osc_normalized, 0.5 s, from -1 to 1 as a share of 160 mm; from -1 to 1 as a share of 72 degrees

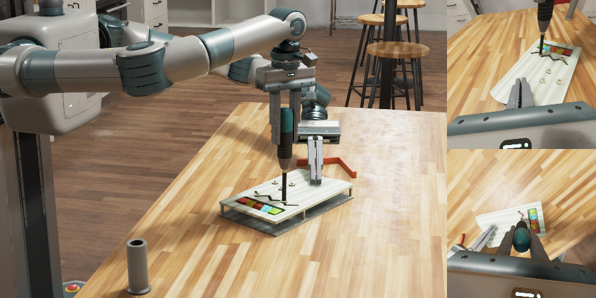R 712 -103 198, 0 0 -100, -71 -71 0, 35. L 760 30 55, 22 -76 -61, -96 -27 0, 4. Base. Camera 1136 -1682 720, -32 89 -32, 94 34 -1

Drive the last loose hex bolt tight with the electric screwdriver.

[0.000, 0.000, 0.000, 0.000, 0.000, 0.000, 1.00, 0.000, 0.000, 0.000, 0.000, 0.000, 0.000, 0.89, 0.000, 0.000, 0.000]
